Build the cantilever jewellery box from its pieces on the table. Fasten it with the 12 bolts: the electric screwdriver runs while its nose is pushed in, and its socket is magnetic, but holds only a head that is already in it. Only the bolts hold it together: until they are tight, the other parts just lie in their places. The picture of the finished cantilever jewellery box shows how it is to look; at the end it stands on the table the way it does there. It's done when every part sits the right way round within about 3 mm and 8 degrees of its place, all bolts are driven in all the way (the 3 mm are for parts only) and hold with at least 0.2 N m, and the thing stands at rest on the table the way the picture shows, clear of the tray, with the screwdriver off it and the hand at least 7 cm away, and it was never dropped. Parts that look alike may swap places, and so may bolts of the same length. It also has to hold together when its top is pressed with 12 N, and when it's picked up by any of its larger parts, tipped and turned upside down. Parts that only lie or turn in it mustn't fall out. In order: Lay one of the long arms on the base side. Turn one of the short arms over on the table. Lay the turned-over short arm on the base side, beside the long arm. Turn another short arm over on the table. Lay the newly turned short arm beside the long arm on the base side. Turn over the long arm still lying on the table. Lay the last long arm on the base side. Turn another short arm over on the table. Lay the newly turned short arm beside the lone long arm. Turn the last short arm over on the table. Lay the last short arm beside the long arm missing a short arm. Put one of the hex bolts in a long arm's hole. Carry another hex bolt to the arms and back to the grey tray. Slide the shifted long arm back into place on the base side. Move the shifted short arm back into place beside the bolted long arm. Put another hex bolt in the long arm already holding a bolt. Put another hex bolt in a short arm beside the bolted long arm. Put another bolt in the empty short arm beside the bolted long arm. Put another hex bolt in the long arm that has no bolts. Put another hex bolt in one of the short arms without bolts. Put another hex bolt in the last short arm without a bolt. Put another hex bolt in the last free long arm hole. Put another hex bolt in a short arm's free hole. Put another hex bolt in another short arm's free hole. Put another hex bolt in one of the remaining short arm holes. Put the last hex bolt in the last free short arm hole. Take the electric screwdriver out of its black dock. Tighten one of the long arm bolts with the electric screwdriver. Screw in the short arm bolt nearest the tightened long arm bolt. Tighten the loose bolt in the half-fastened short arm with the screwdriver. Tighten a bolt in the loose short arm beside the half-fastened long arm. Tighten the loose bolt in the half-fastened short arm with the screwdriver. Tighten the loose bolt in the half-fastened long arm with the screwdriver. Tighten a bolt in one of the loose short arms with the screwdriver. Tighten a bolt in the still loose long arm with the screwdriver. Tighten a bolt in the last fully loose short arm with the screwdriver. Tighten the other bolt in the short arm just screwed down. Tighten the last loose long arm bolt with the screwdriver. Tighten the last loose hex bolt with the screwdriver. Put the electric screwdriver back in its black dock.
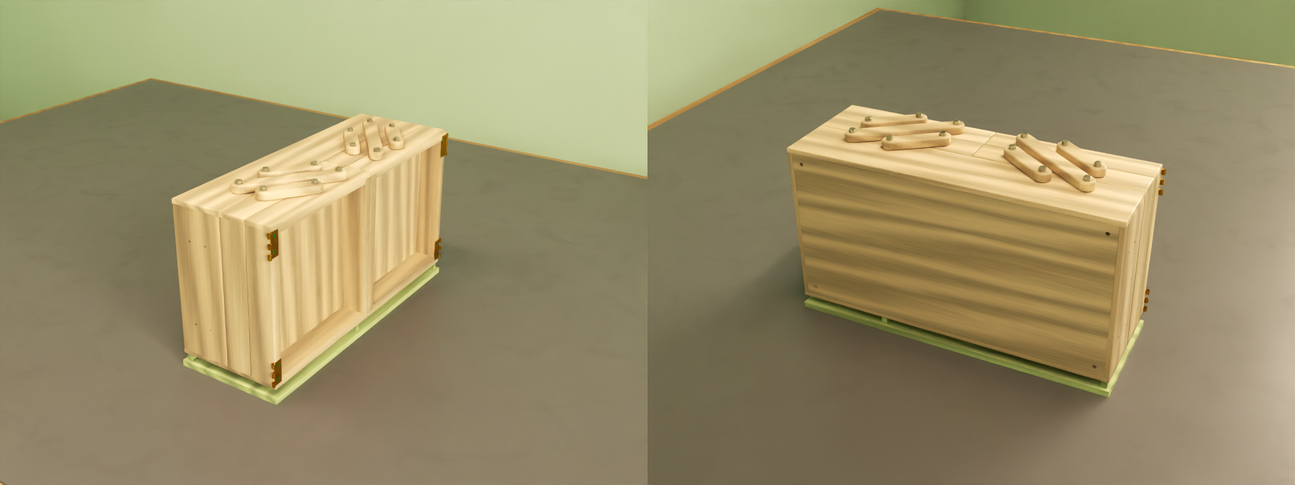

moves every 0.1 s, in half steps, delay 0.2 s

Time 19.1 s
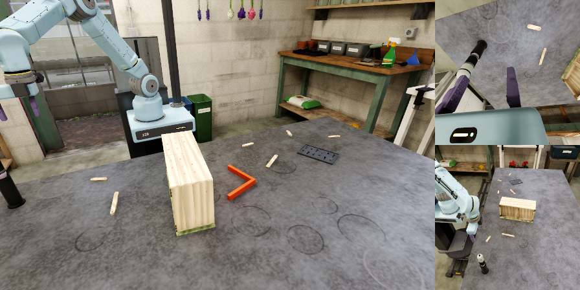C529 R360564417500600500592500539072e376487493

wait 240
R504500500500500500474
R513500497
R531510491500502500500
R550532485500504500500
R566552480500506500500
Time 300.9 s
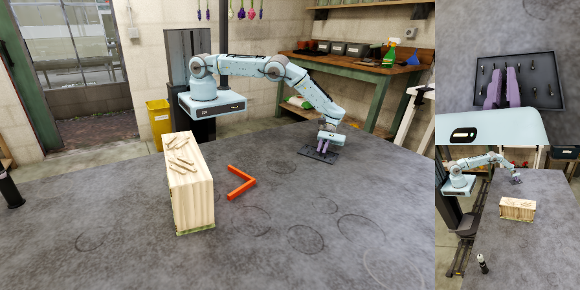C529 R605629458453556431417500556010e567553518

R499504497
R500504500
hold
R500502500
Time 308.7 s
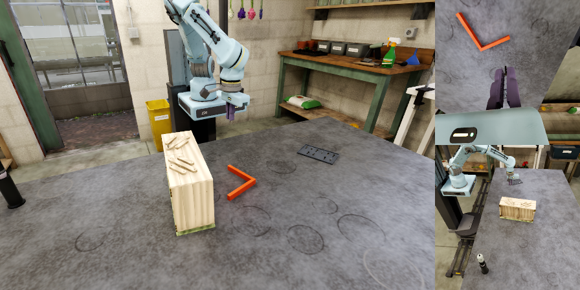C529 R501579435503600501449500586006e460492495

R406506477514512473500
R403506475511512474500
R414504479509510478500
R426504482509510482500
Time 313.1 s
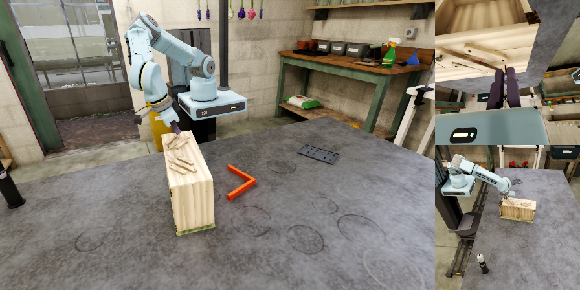C529 R465585426534593513463500593006e431510494

hold
R500502500
R500502500
hold
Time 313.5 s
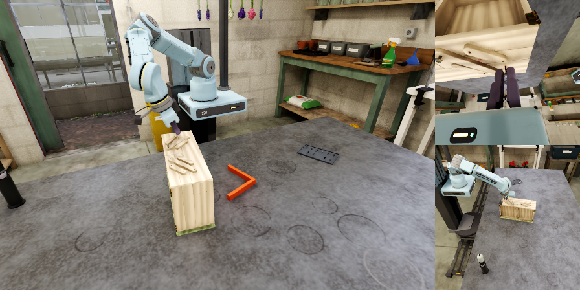C529 R465585426534593513463500593006e432510494

hold
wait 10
R502502501
R503502499502500501500
R504502500
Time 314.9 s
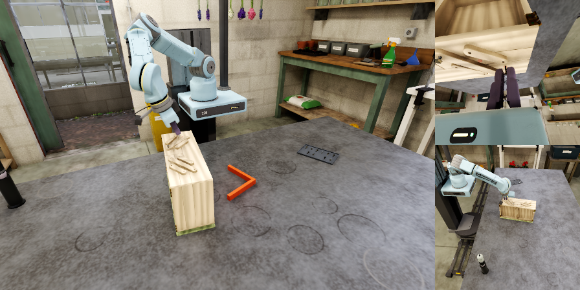C529 R466586426533593513463500593006e431510494

R504502500502500501500
R504500502
R504500500
R504500500
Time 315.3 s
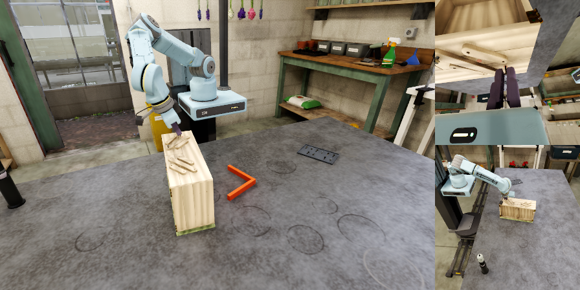C529 R466586426533593515463499593006e432511494

R504500502
R505500503
hold
R503502499
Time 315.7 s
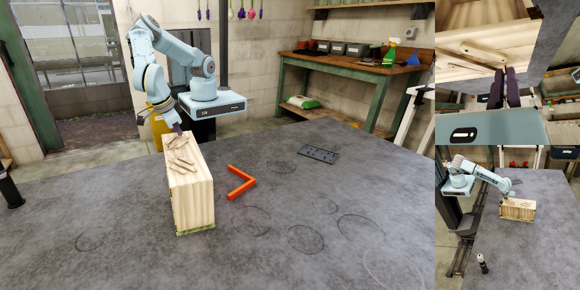C529 R467586427533593515463499593006e433510494

R502506501
R502506501
R500506500500502500500
R500504500500512500500
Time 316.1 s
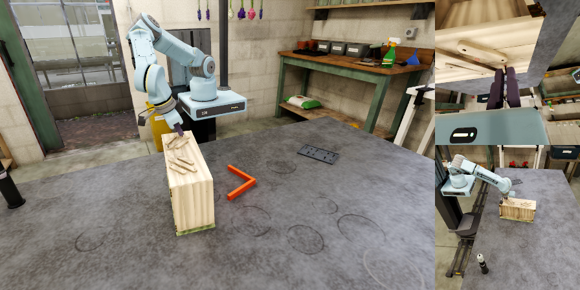C529 R468587427533593514463499593006e433510494

R504504502500526500500
R502504501500534500500
R502502501500536500500
R500502500500534500500
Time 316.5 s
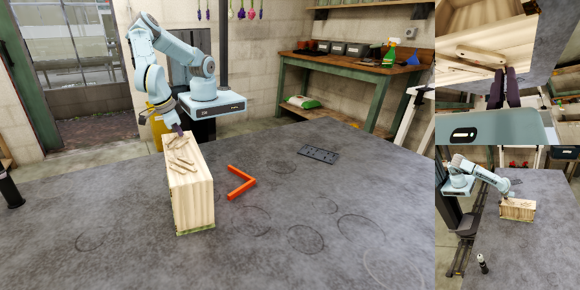C529 R468587427535593507482499598006e431509495

R499502502500536500500
R501502503500536500500
R501502503502534501500
R501502503502534501500
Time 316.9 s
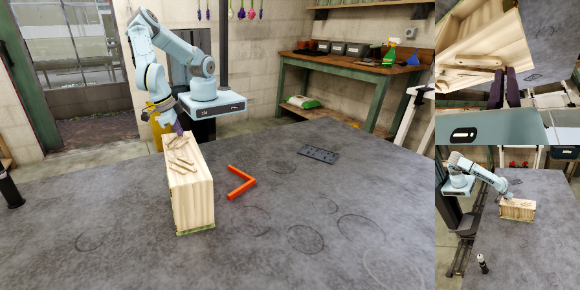C529 R468587427536593498509499600006e431505499

R502502501500536500500
R502502501500536500500
R502504501502534501500
R502504501502534501500
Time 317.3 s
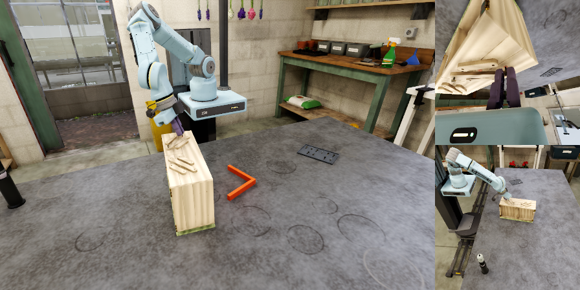C529 R468587427535593489532499595006e432500501

R502504501500534500500
R502504501500534500500
R502504501502536501500
R502504501502536501500
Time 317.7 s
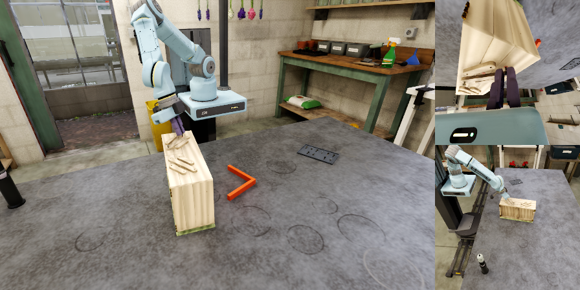C529 R469587427531593480555499583006e436495503

R502504501502534501500
R502504501502534501500
R502504501502534501500
R500504500500534500500
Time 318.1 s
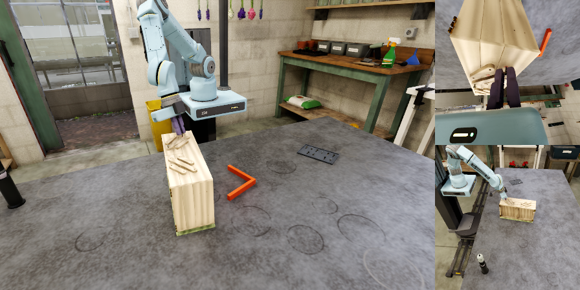C529 R469587427525593473575499566006e442490504

R500504500501534498500
R500504500503524499500
hold
hold
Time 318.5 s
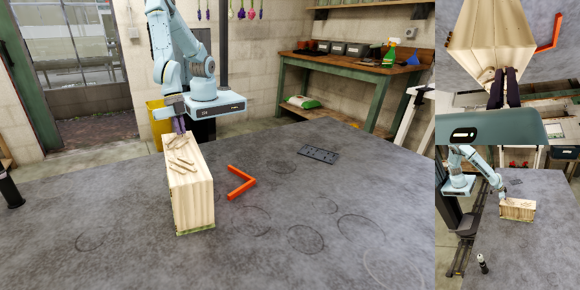C529 R469587427519593468588498547006e449486504

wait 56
R500504500502496501500
R500502500502486501500
R500502500500476500500
R499502502500468500500e460520500
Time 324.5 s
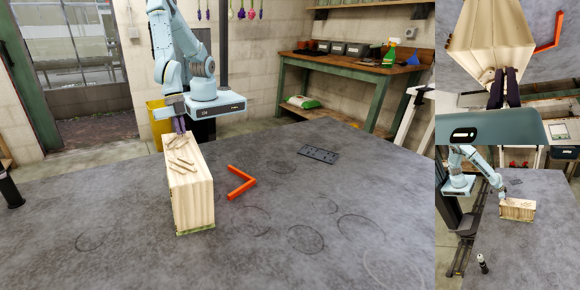C529 R469587427519593469588498548006e448487504

R497502501499462502500
R498500499500460500500
R498500499500462500500
R498500499500462500500
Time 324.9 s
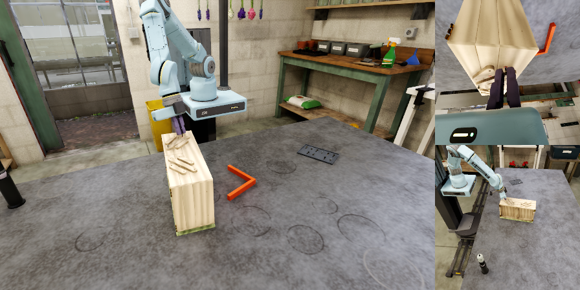C529 R469587427525593474574499568006e439492504

R498500499500462500500
R498500499500462500500
R498500499499462502500
R498500499500462500500
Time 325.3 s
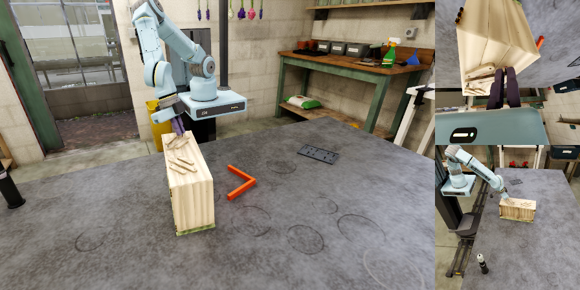C529 R469587427532593483552498586006e434497503

R498500499500464500500
R498500499500464500500
R500500500500464500500
R500500500498462499500
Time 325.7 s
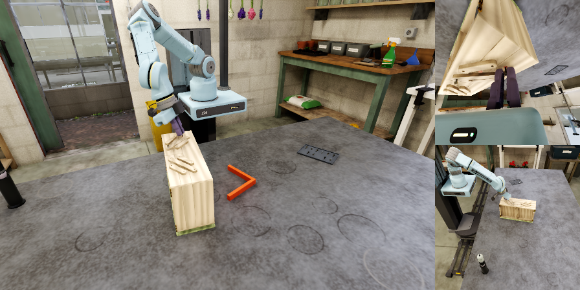C529 R468587427535593494522498597006e431502500

R498500499498462499500
R498500499500464500500
R499500497500464500500
R499500497500464500500
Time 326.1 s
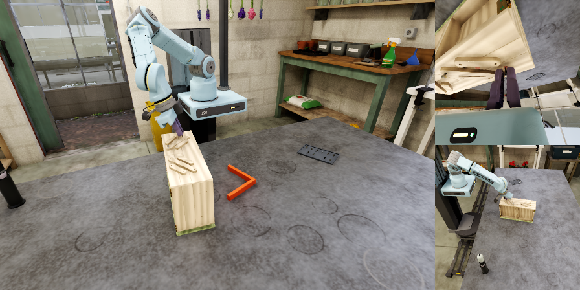C529 R468587427536593502497498600006e431506497

R499500497500464500500
R499500497498464499500
R501500498498468499500
R501502498499474502500
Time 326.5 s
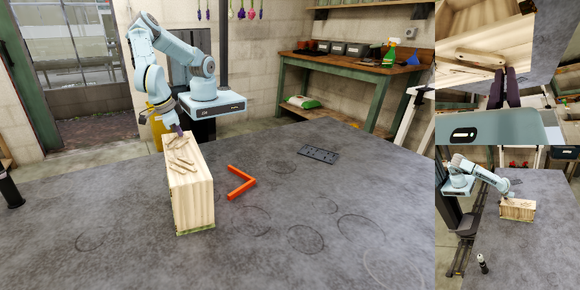C529 R468587427534593513467499594006e432510494

R501502498500480500500
R500500500500486500500
hold
R500500500500498500500
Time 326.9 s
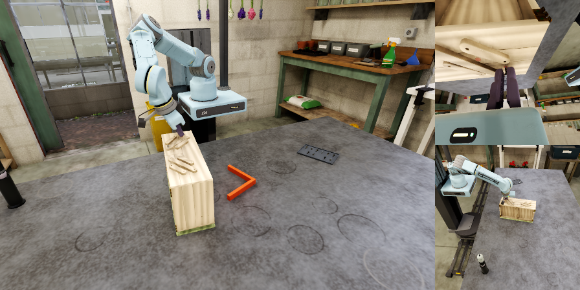C529 R468587426531593518453499588006e434512492

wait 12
R500498500
hold
hold
hold
hold
hold
hold
hold
hold
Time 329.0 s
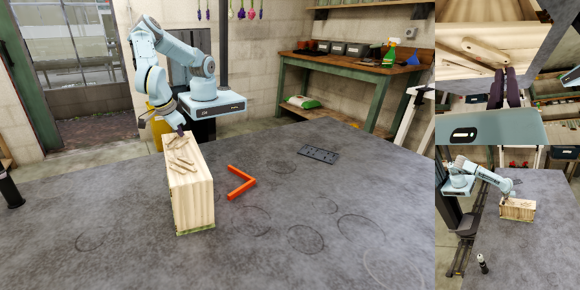C529 R468587426531593519451498587006e434512492

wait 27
R500498500500498500500
R500498500500486500500
R500498500500474500500e505512491
R501498498500470500500
R499500497500470500500
R501500498500468500500
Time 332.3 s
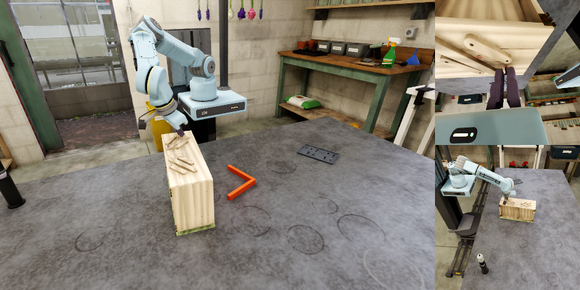C529 R468587426528593522441499580006e436514490

R500500500500470500500
R500500500500470500500
R498502499500470500500
R500500500500482500500
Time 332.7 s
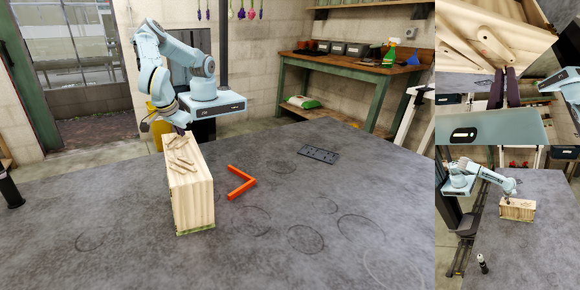C529 R468587426521593529422499562006e439515487

R501500498500494500500
hold
R500500500
hold
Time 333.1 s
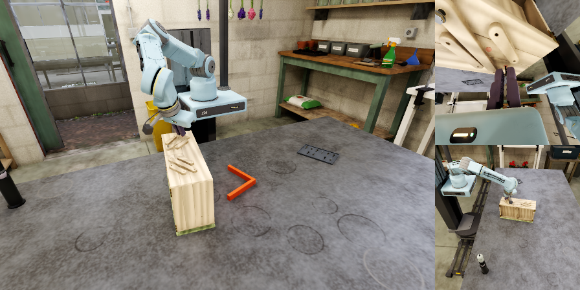C529 R468587426519593530417499556006e440516486

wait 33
R500496500
R500492500
R500486500500504500500
R503484499500510500500
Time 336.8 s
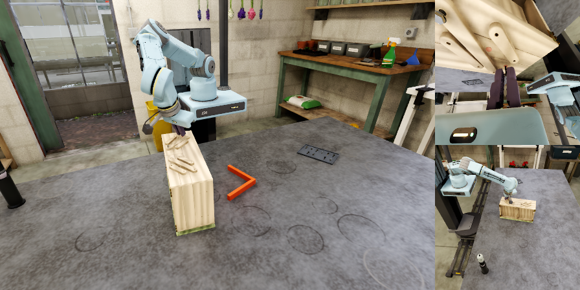C529 R468586426519593530417499556006e441515487

R505490498500522500500
R509496496500534500500
R511500497500540500500
R513500496500542500500
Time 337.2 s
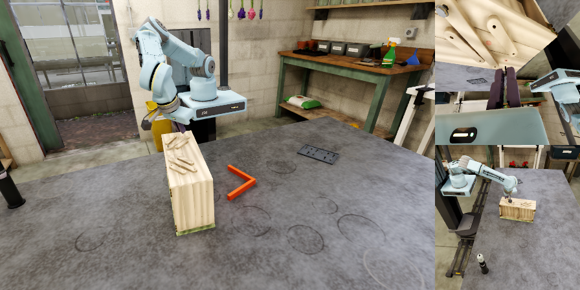C529 R469584426522593528424499565006e440513488

R512500495500542500500
R510498494500540500500e485496512
R508500497500532500500
R507500499500524500500
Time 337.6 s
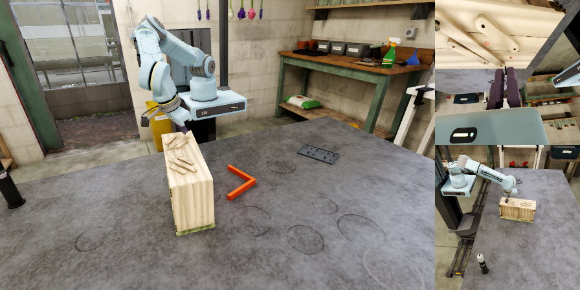C529 R471584425530593520448498585006e437512490

R505500498498514499500
R502500496498508499500
R501500498
hold
